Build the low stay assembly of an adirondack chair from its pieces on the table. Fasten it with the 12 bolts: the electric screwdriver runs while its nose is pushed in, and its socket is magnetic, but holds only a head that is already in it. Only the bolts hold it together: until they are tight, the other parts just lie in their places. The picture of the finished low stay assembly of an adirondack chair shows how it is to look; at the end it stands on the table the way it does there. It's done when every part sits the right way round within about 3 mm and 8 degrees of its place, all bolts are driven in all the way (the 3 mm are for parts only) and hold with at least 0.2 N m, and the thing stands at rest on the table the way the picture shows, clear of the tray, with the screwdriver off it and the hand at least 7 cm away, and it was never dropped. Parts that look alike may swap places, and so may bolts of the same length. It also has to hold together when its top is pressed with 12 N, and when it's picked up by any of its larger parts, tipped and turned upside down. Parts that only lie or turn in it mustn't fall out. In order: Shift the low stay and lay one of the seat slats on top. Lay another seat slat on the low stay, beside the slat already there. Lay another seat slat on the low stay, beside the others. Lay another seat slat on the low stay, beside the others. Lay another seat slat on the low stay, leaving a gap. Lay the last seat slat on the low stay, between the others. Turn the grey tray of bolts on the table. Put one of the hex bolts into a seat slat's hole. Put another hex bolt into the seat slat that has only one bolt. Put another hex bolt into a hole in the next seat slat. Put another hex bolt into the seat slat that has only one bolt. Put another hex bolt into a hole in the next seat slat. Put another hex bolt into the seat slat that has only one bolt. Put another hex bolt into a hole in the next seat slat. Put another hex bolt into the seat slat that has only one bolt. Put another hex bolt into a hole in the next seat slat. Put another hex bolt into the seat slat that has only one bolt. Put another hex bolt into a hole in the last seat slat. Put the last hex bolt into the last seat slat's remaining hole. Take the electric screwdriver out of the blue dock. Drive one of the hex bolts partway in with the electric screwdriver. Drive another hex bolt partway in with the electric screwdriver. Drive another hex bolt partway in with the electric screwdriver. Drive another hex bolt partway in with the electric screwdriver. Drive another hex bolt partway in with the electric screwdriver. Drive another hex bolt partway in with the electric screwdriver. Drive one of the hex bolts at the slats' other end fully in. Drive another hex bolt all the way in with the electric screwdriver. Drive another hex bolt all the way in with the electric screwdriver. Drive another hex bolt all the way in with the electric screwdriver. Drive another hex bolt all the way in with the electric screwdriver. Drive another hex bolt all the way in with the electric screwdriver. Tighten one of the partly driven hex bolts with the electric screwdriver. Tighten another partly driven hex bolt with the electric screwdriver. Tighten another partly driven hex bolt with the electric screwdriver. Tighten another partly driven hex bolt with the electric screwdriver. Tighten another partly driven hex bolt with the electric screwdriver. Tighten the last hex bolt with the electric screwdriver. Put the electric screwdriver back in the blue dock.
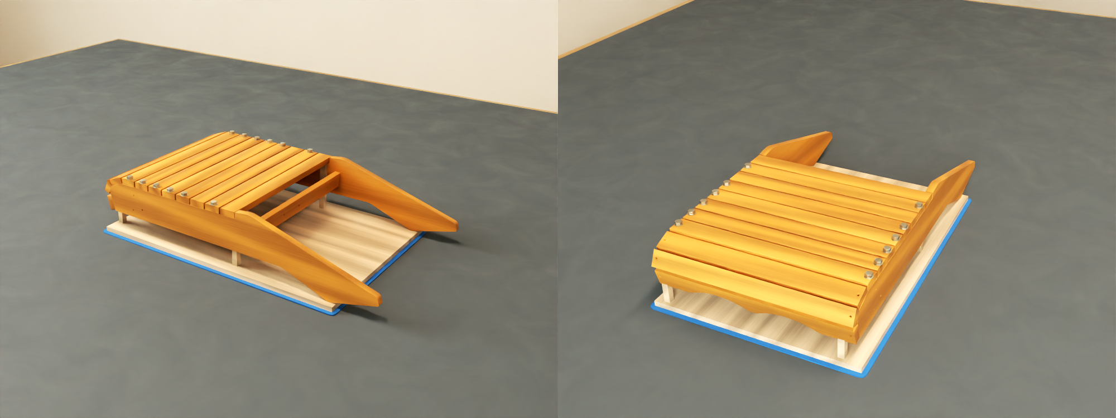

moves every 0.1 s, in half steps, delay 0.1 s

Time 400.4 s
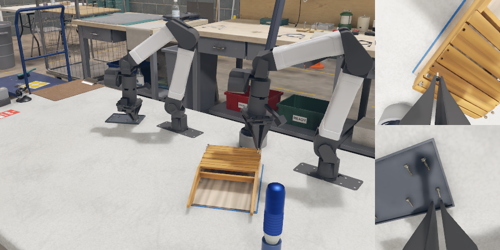C523 R443653632494600501594506467009 L551633519494600502402494481006

R502508502 L507508493
L506506495
hold
hold
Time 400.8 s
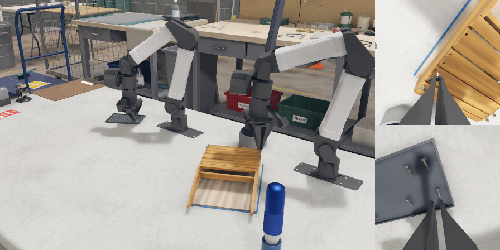C523 R443653632494600501594506467009 L552634518493600502402494480006

hold
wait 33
R496502504500492500500 L498498504504500500500
R491496509502484502500 L495490509504498496500
R491494511502486502500 L492488517506498495500
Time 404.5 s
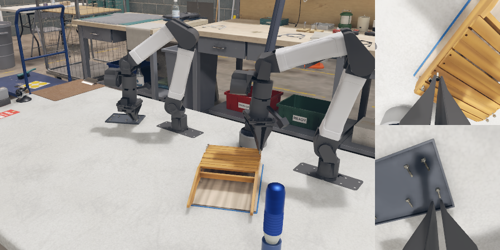C523 R443653632494600501594506468009 L552634518493600502402494481006

R495496509502494502500 L487486525507498493500
R501504508500500498500 L485486528510498495500
R507512505499502492500 L486490524
R508518503497502488500 L497498512506500499500
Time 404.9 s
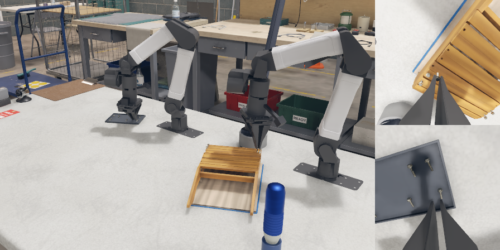C523 R442653633494600501596506471009 L550633520495600503402496480006

R510520503497502486500 L506506501504500502500
R508518503 L512510495504502504500
L513512493
R502508504500500496500 L516512494
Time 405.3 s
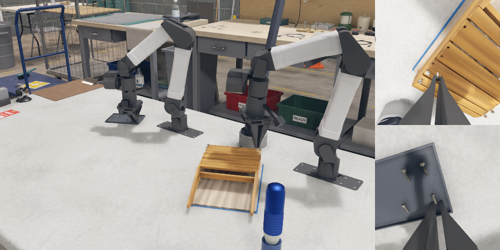C523 R444655633499600500596501470009 L550633520495600504402496480006

L512508497502500502500
L506506499
hold
hold
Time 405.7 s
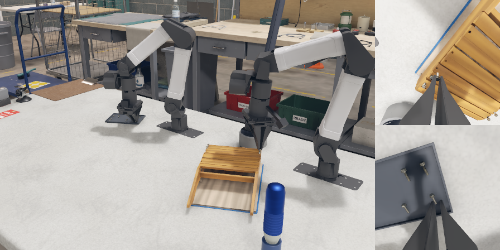C523 R444655633499600500596501470009 L552634519495600505402496480006

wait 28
L502502500502496502500
L502500498502492500500
L502498496502488500500
L502498496502486500500
L502502496500488498500
L502510498499492492500
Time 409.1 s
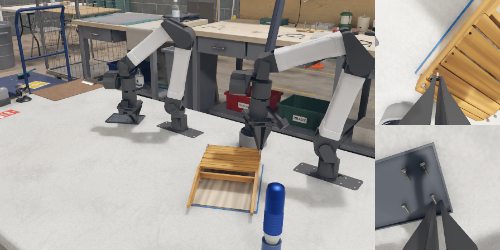C523 R444655633499600500596501470009 L552634519495600505403496478006

L502516500499494490500
L502520500499494486500
L502518500499496488500
L500512500499496492500
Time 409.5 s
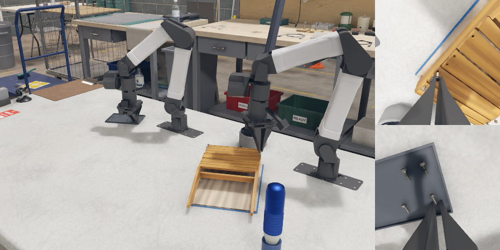C523 R444655633499600500596501470009 L552636519498600504403499476006

L500510500499496494500
hold
hold
hold
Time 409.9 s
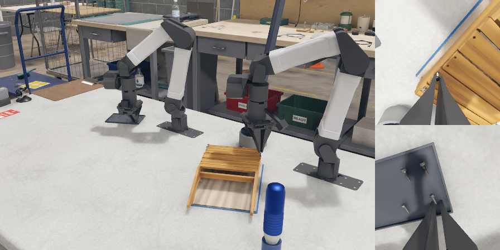C523 R444655633499600500596501470009 L552636519500600503403501476006

hold
hold
hold
L498498500500498502500
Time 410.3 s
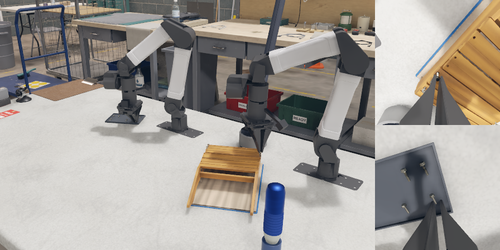C523 R444655633499600500596500470009 L552636519500600503403501475006

L496486500503500508500
L494480501503500512500
hold
L494482505
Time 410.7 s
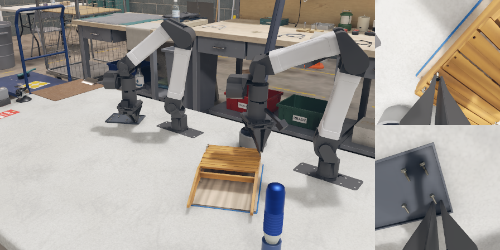C523 R444655633499600500596500470009 L552636519499600503403500475006

L497488510503502508500
hold
L497494510
hold
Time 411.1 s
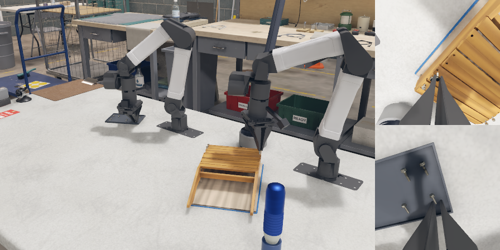C523 R444655633500600500596500470009 L552635519496600504403498476006

hold
hold
hold
hold
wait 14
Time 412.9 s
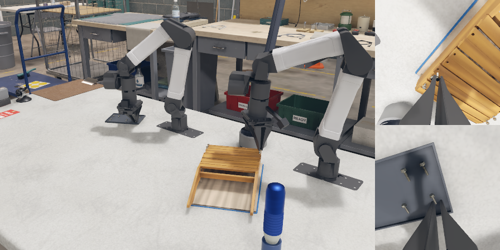C523 R444655633500600500596500470009 L552635519496600504403498476006

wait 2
L496494504
L496496500500500502500
L495498494500498500500
L497498492500496500500
L497500492500492500500
L499504494500492496500
L502512496499494492500
L502518496499494490500
L502520498499496488500
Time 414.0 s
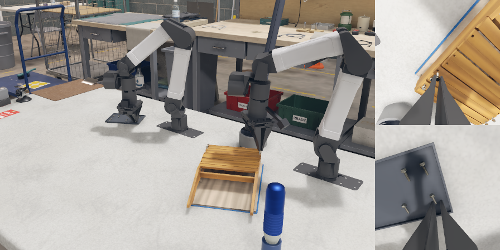C523 R444655633500600500596500470009 L552635519498600504403499475006

L502516498499496490500
L502512498
L502512498
hold
L502512498499496494500
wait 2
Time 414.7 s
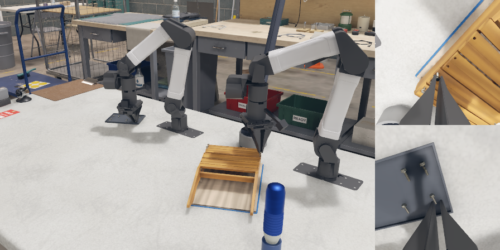C523 R444655633500600500596500470009 L552636519500600503403501475006

hold
L500508498500498496500
L498492500503498506500
L496478500503500514500
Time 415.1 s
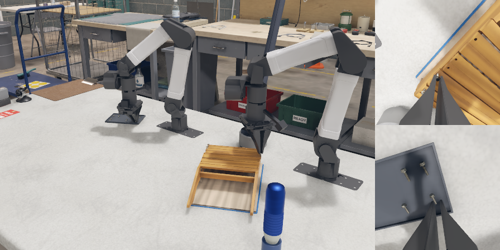C523 R444655633500600500596500470009 L552637519502600502403503474006

L496474500504500516500
L496476502
L497484506503504510500
L499494510500508504500
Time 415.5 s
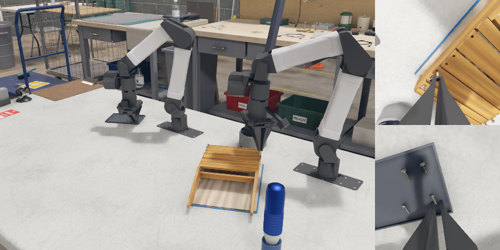C523 R444655633500600500596500470009 L552634519496600504403497475006

L499498510500508502500
hold
hold
hold
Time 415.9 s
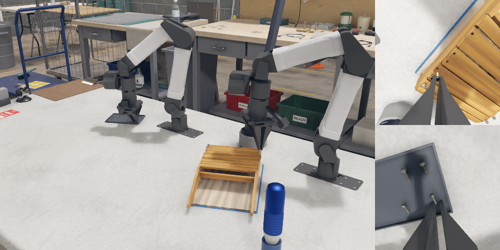C523 R444655633500600500596500470009 L552634520496600504403497477006

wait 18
L498498500500502502500
L497500494500498500500
L499500492500494500500
L499500492500492500500
L501506494500490496500
L502514496499492492500
L502518496499492488500
L502522496497494486500
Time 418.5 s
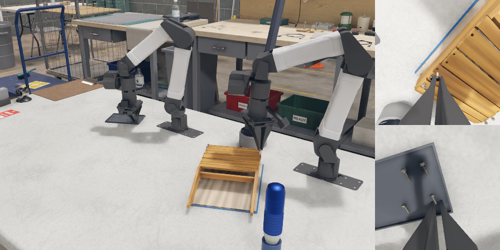C523 R444655633500600500596500470009 L552635519497600504403498474006

L502518498
L500512498499496492500
L500508498
hold
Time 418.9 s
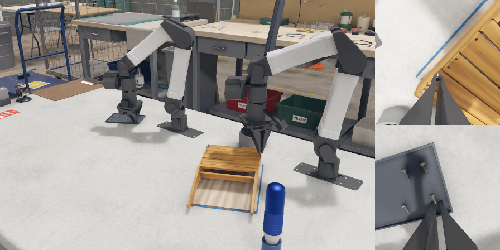C523 R444655633500600500596500470009 L553637519502600502404503474006

hold
hold
hold
hold
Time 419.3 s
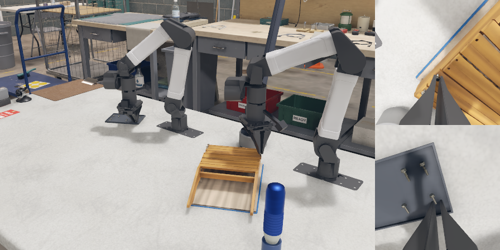C523 R444655633500600500596500470009 L553637519503600502404503473006

hold
hold
hold
hold
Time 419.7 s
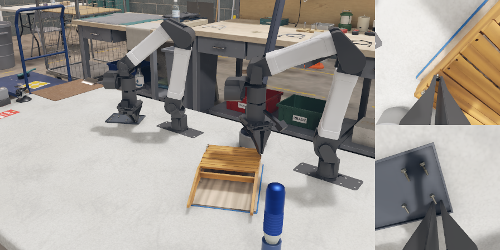C523 R444655633500600500596500470009 L553637519503600502404503473006

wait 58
L498502500500500498500
L496500500500508500500
L492500501500516500500
L492500501502520500500
L492500499502520500500
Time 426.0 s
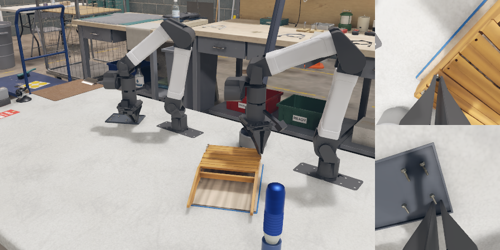C523 R444655633500600500596500470009 L552637519503600502403503477006

hold
L494500501
L496500500500506500500
L496498502
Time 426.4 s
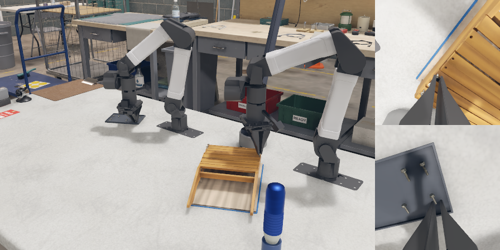C523 R444655633500600500596500470009 L552637518503600502402503481006

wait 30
L496500502500504500500
L496500504500508500500
L498506504500508496500
L501512506499508494500
L501514506499506492500
L501516506
